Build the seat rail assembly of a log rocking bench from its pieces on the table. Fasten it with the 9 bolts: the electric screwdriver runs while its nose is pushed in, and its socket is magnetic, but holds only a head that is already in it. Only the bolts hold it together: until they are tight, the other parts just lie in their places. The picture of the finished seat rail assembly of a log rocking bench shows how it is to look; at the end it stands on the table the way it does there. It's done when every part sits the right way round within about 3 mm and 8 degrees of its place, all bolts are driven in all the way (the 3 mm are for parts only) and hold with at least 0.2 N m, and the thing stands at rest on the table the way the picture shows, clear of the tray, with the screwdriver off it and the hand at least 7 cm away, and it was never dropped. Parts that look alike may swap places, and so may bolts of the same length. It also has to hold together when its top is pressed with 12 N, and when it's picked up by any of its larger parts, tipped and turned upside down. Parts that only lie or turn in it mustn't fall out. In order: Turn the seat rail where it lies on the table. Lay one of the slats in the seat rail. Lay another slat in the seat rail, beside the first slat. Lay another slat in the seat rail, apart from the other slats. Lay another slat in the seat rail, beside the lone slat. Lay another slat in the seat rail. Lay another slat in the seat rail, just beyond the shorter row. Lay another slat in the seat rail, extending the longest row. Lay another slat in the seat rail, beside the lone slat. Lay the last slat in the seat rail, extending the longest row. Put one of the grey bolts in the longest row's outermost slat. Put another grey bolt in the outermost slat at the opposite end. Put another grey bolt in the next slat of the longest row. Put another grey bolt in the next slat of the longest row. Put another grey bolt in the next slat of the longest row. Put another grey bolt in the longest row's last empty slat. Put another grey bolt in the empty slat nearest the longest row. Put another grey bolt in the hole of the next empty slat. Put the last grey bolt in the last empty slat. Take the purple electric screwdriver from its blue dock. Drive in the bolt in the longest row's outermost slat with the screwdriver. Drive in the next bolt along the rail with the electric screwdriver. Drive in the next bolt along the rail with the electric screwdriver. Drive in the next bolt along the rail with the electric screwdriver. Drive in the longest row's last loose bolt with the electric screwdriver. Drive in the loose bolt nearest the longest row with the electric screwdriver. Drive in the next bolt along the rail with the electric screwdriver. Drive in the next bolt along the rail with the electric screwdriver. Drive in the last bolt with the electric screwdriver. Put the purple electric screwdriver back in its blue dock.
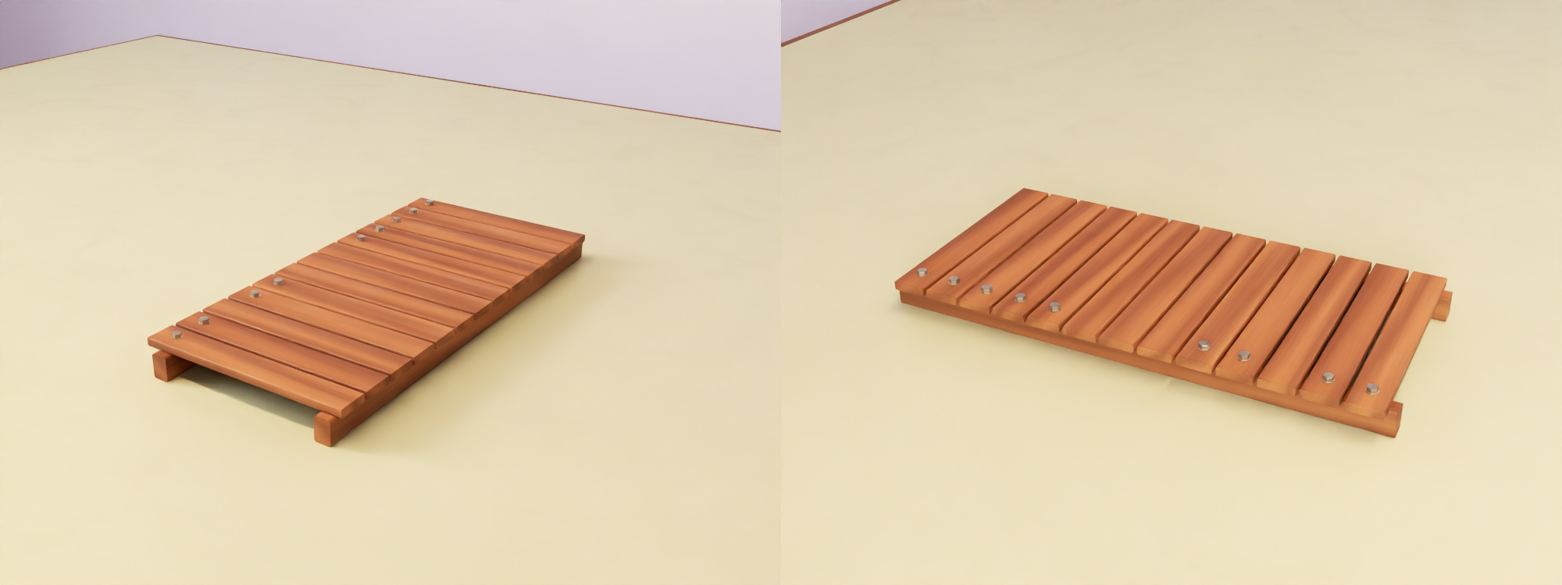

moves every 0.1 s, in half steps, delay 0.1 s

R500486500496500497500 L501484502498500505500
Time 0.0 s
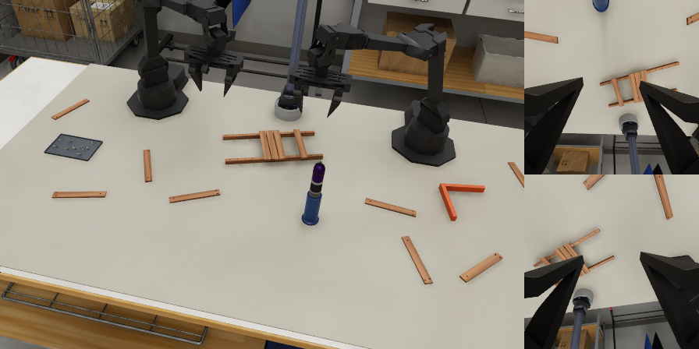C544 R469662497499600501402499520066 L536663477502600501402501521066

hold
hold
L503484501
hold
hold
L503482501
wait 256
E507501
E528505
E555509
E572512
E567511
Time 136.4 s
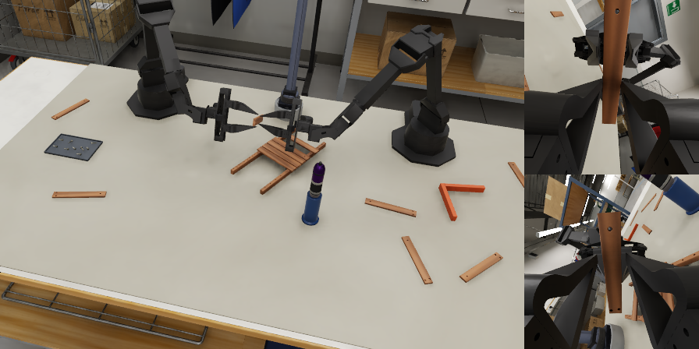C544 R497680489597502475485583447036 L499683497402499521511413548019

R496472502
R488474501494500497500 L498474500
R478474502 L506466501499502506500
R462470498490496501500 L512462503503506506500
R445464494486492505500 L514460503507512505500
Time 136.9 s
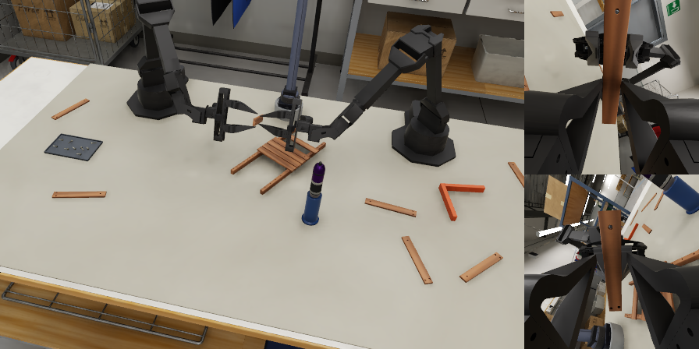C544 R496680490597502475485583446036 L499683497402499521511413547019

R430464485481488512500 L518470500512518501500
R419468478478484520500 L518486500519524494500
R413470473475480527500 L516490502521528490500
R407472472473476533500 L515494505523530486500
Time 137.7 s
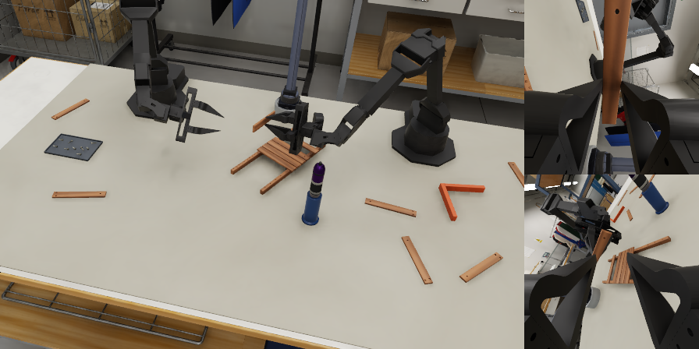C544 R470679483596527492475567431036 L505685500412506547504402520019

R406504470478474538500 L513496507517526472500
R406508468478476538500 L513498507517526470500
R404508466478476538500 L513498507515524470500
R402508464480476538500 L513498505513524469500
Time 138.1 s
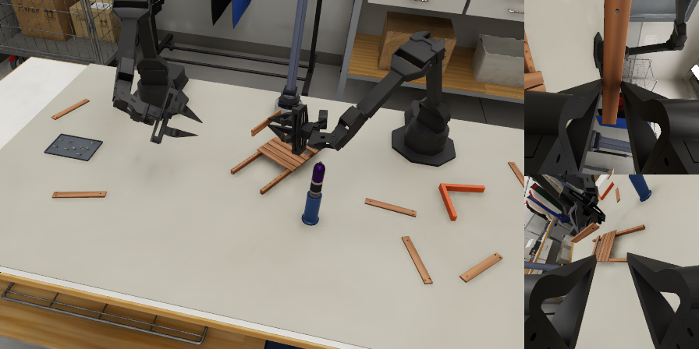C544 R455681478588547501472554420036 L507687501422515561487401507019

R402510466480474538500 L513496505511522467500
R402512468480476538500 L512494503508520465500
R404516468480476538500 L513494505508518463500
R404518466480476538500 L511496507506516461500
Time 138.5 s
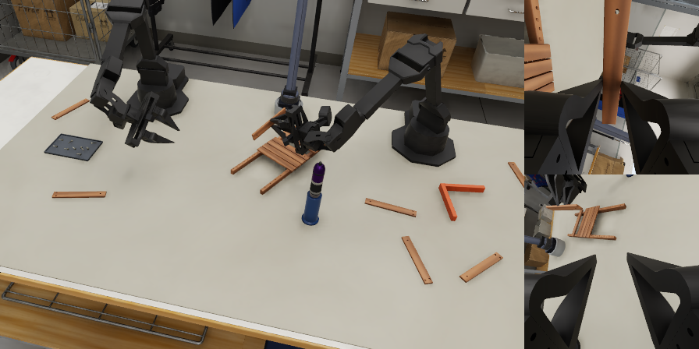C544 R439685473576565507474540412036 L510689503434525571465406501019

R404522466480476538500 L511498507504514461500
R404524468480476538500 L511498509502514460500
R404528468480476538500 L511498509500512460500
R402528466478478538500 L511498509498510458500
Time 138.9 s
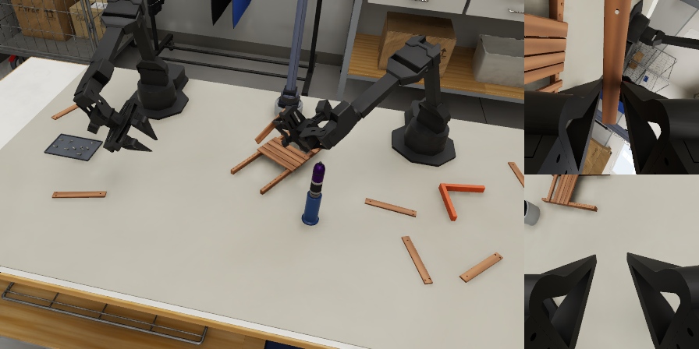C544 R424690469559580509480526405036 L513691504447537577443418500019

R402532464478478538500 L511500509496508458500
R400534462478478540500 L509500509494504458500
R400536462480480540500 L509500509492502459500
R400536462480478540500 L509500509490500459500
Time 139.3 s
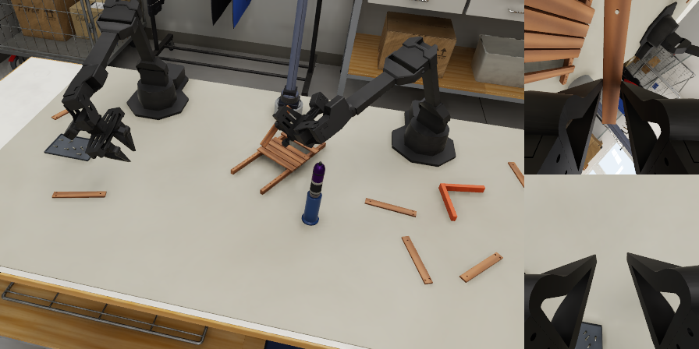C544 R409697464540591507489513401036 L515693505461550578423437502019

R400536464480478538500 L507500509488498459500
R398538468480478538500 L507500507486496461500
R402540470482480538500 L505490510482494464500
R411540471482482536500 L505478510481492468500
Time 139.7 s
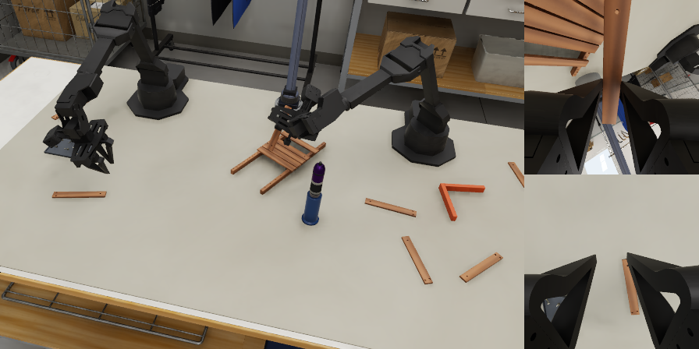C544 R394705460519598502501502400036 L517696507474562574409459502019

R427542479487484530500 L505476510479490468500
R444542486488488521500 L507476509477488470500
R461536490493492515500 L507476507475486472500
R475528493495496509500 L507474507473484475500
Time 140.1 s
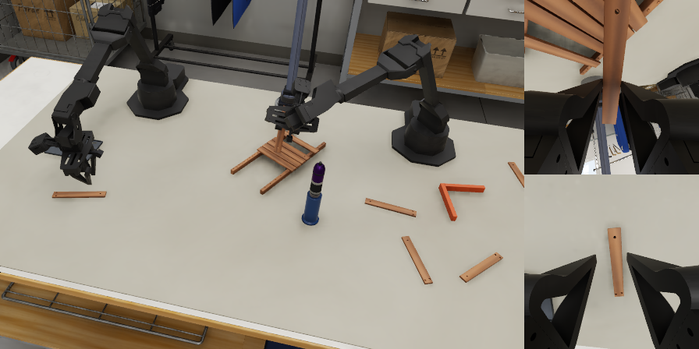C544 R383712457504600497509496401036 L519698508486574566402482498019

R485516493 L507476507471480475500
L509480509471480475500
L509484509471478477500
R496496498 L507484507470478481500
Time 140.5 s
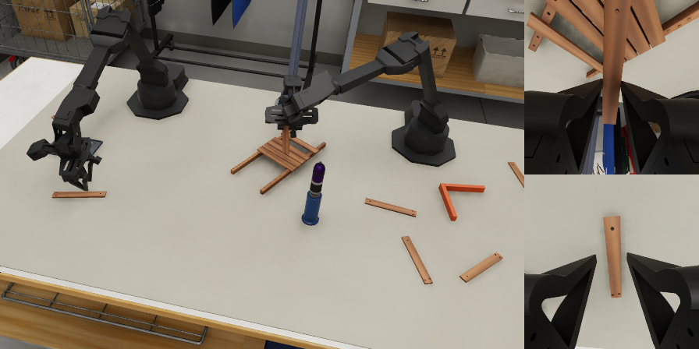C544 R381716456502600496511496401036 L522700510495584554401502488019

L507484507468474483500
L509484507468474485500
L509486507469472487500
L509486507467472487500
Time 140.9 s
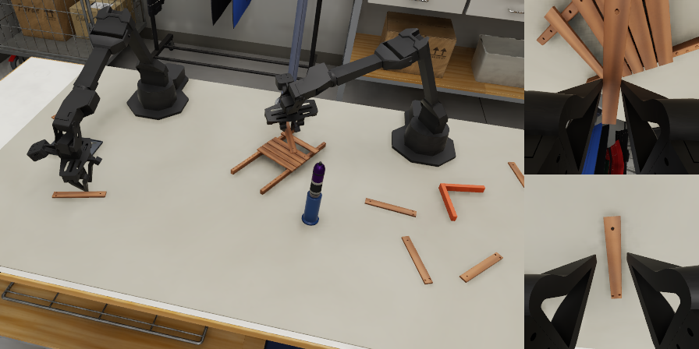C544 R381716456502600496511496401036 L523703511501592540405514472019

L509486507467470489500
L509486507467470491500
L509486507467470495500
L509486505466470498500
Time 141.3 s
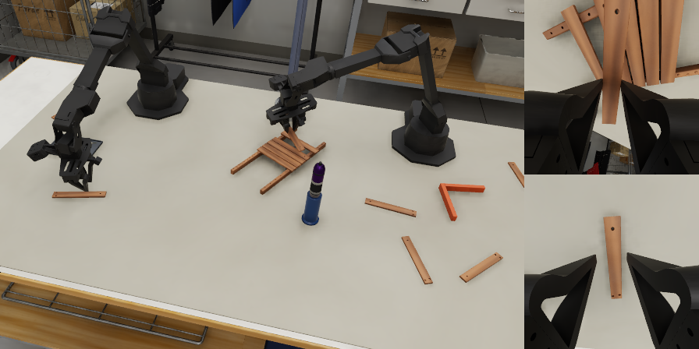C544 R381716456502600496511496401036 L525705512506596526412517455019

L509486505466470502500
L507488505466470504500
L505490506468472505500
L503496506471474507500
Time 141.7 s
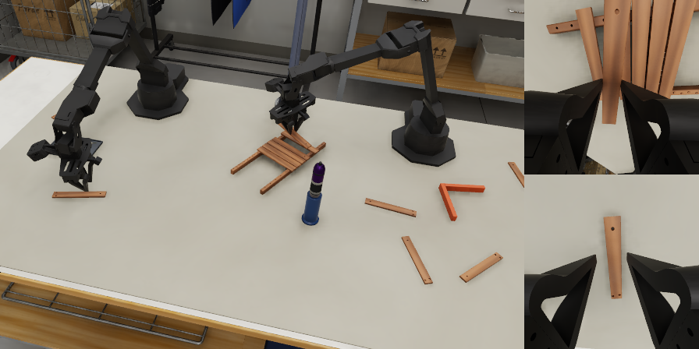C544 R381716456502600496511496401036 L527708513507600507425510435019

L502508504477480506500
L504520502484488504500
L502522500490494503500
L502520498
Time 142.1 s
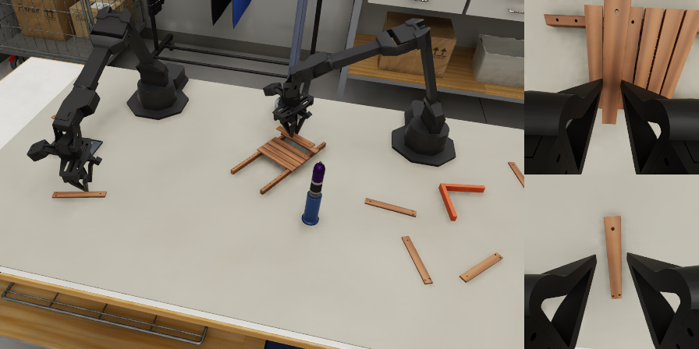C544 R381716456502600496511496401036 L529712514507600496433501426019

L502516500
hold
hold
R496492496
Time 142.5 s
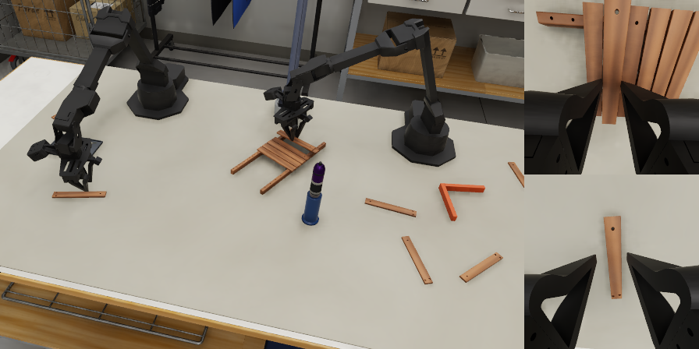C544 R381716456502600496511496401036 L529715514507600494434500425019

hold
hold
hold
hold
hold
hold
hold
hold
hold
hold
hold
L496494500
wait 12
R496492496
R495496494 L492494501
R497504494 L490498501
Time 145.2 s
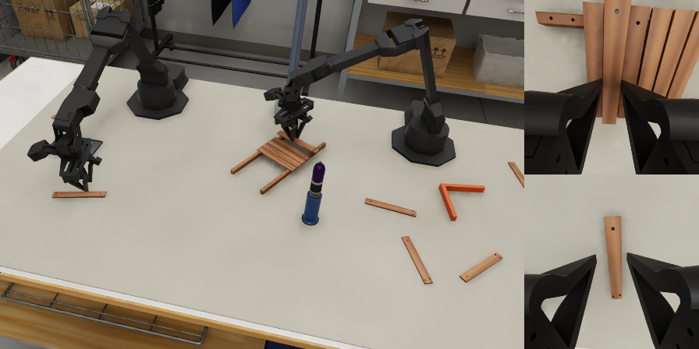C544 R381717456502600496511496401036 L529715514507600494433501425019

R497514494 L488502501
R497522494 L488504501
R495526494498500500500 L490506501498498502500
R495524492 L492506501
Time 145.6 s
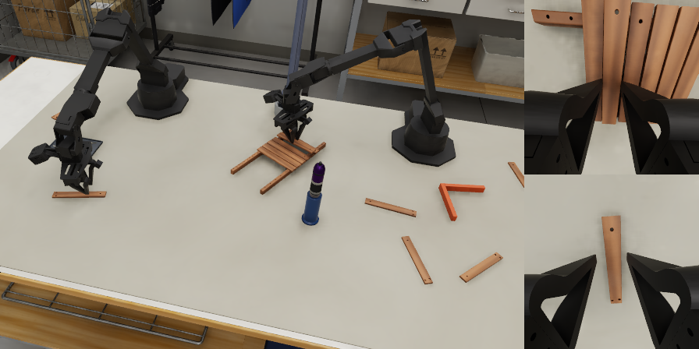C544 R381720456502600496511496401036 L529717514508599494434501425019

R493518493 L494504501
R493510493
hold
R495496494
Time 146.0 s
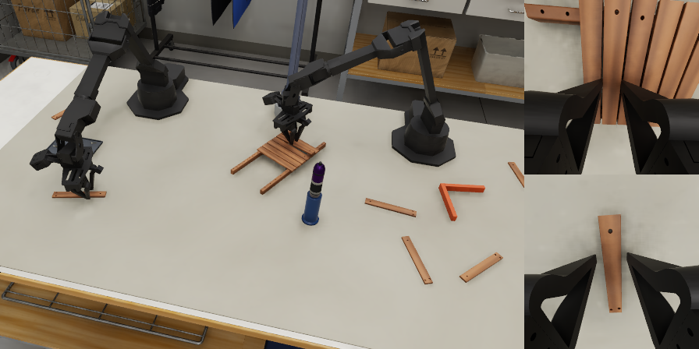C544 R381724456502600496511496401036 L529718514508599494434501425019

hold
R495492494496500500464
hold
hold
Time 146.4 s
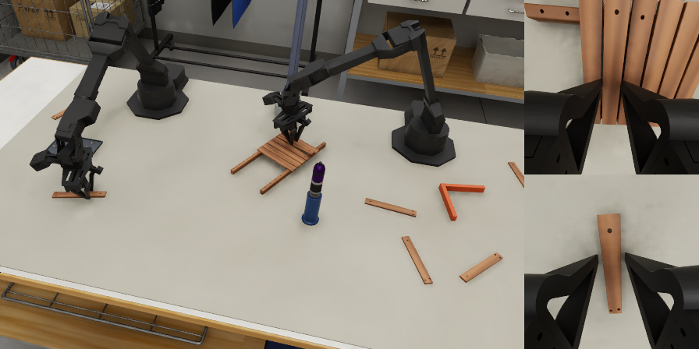C544 R381724455502600496511496401022 L529718514508599494434501425019

hold
hold
hold
hold
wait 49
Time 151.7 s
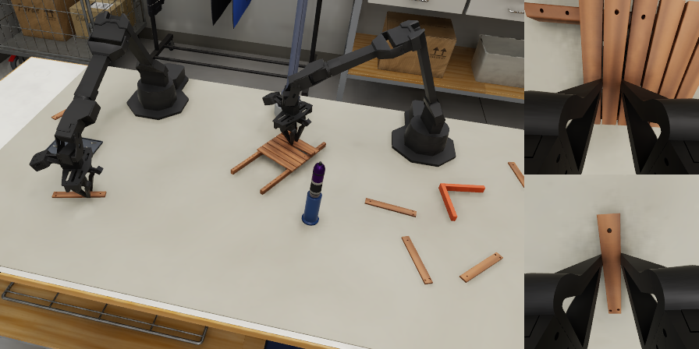C544 R381724455502600496511496401020 L529719514508599494434501425019

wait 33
L496490500
L494486501500502504515
L494484501500502504505
L494482501500500504513
R495476492496502500500 L492470501501500506500
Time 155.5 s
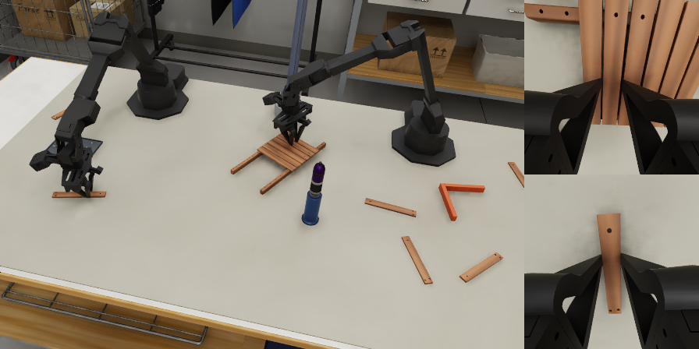C544 R381724455502600496511496401020 L529719514508599494434501425028

R495456486492500501500 L488454501501500508500
R497438486492502501500 L486440499503502510500
R503424486492502499500 L483428496505504510500
R515412490494506497500 L485434493513508509500
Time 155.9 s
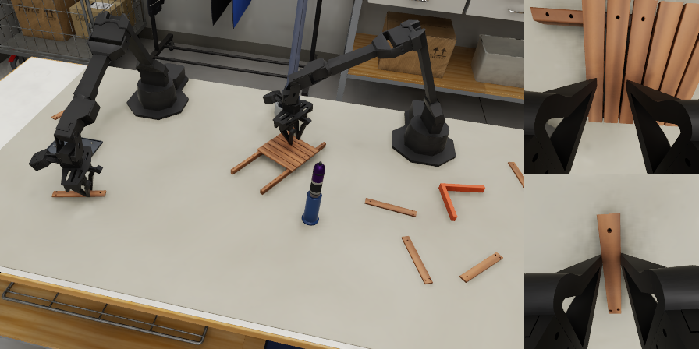C544 R381722456502600497511497401020 L529716515509599495433503426034

R532406497499512492500 L487450491519512504500
R551408505505518485500 L487458491526518503500
R568410513510522481500 L483460494531520507500
R578414518514524476500 L483466494535522508500
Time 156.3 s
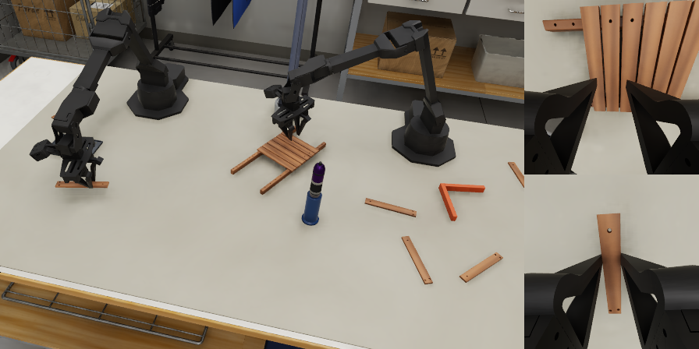C544 R387713458510599503501503400020 L528711514510599507426512434034

R583416522516526476500 L483470494537524510500
R583420524517526474500 L483468494537524512500
R583422526517528474500 L483468496538522514500
R584424530517528472500 L484466498536520516500
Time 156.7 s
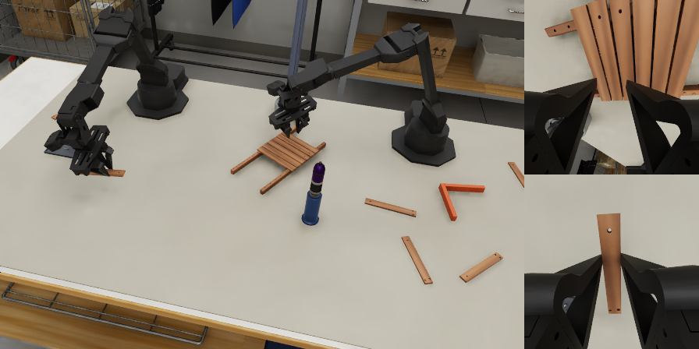C544 R400707463525596515486519403020 L527708513508596527416521450034

R584428534519528472500 L484466498536520520500
R584432535521528472500 L484466498537520522500
R584438537521528472500 L484466498535518527500
R586440537521528472500 L488468497535518527500
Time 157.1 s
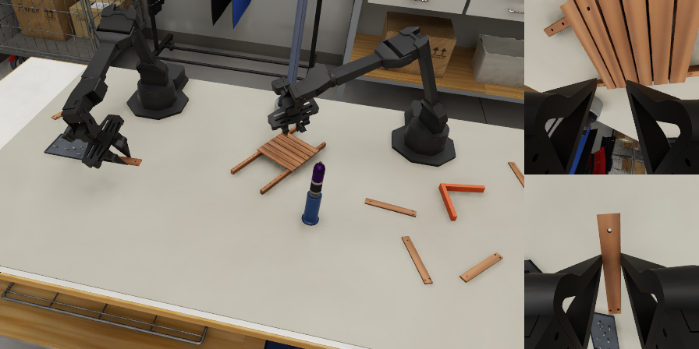C544 R412700469542588523474537411020 L526705513503589545409521465034

R586438537519528472500 L490470499535516529500
R586438537519528472500 L492474501533514529500
R586438535519528472500 L492474501533512531500
R588438533519528472500 L492470501532510533500
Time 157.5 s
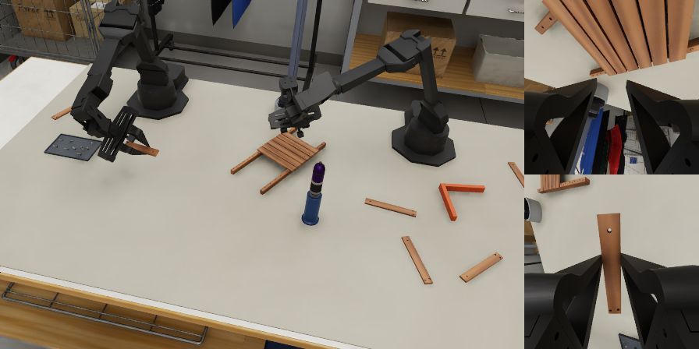C544 R425695475559576527465554423020 L524702512495580560403511477034

R588438533521528472500 L490464499528508537500
R590442531521530472500 L490460497526506541500
R587448529519530472500 L490454497523504544500
R585454527519530472500 L488452497521500546500
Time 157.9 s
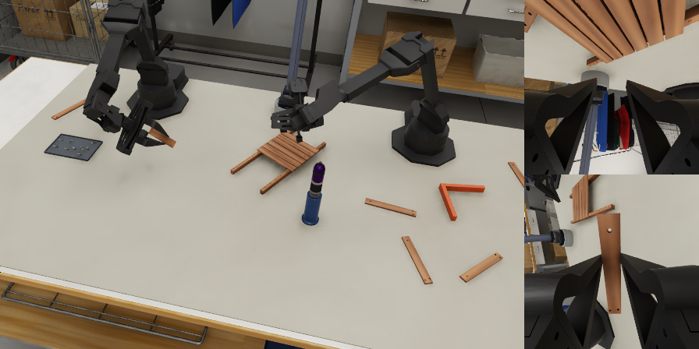C544 R439689480574562527463570439020 L523699512484567573402494484034

R581458528519530472500 L488448497519498548500
R582460532521532472500 L488448497517496548500
R582462534521532472500 L489450495515494549500
R582464536521532472500 L489452495513492549500
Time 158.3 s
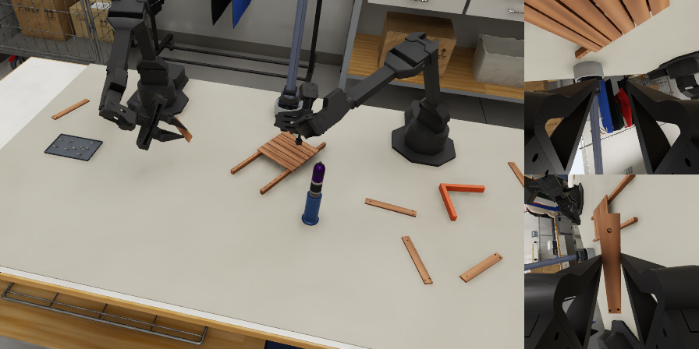C544 R451686485586547521465584458020 L522696512470553579405473482034

R582466534519532472500 L487450495511490549500
R582470532521532472500 L485452495509486549500
R582472530521532472500 L485452495505484550500
R584472532521532472500 L487452495503482550500
